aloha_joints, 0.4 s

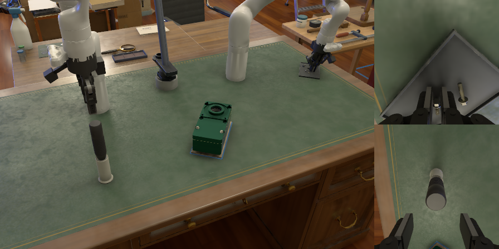R joints -15 16 -7 89 2 75 97, 475 -401 301, 0 0 -100, -100 0 0, 54. L joints -49 40 25 116 -13 31 82, 172 699 30, -17 1 -99, -3 -100 0, 9. Camera 1319 -482 829, -73 32 -60, 40 91 0
[-0.850, 0.701, 0.432, 2.018, -0.222, 0.538, 1.423, 0.10, -0.261, 0.285, -0.125, 1.545, 0.041, 1.313, 1.700, 0.63]

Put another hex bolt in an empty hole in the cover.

[-0.843, 0.689, 0.439, 2.020, -0.216, 0.551, 1.419, 0.09, -0.262, 0.285, -0.125, 1.545, 0.041, 1.313, 1.701, 0.63]
